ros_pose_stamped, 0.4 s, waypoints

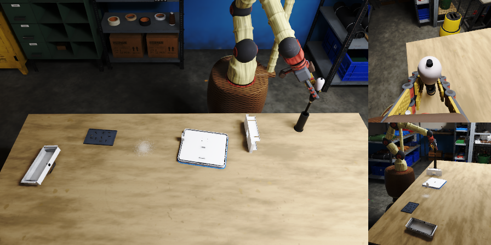R 418 256 1013, 10 61 -79, 99 -16 0, 29. Base. Camera 1380 -332 1893, -66 0 -75, 0 100 0
pose: {position: {x: 0.4183, y: 0.2562, z: 1.0125}, orientation: {x: -0.721, y: -0.611, z: -0.248, w: 0.213}}
gripper: {position: 0.0290}
base: {forward: 0.0000, left: 0.0000, turn_left: 0.000}

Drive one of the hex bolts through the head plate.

pose: {position: {x: 0.4188, y: 0.2570, z: 1.0463}, orientation: {x: -0.719, y: -0.611, z: -0.250, w: 0.215}}
gripper: {position: 0.0001}
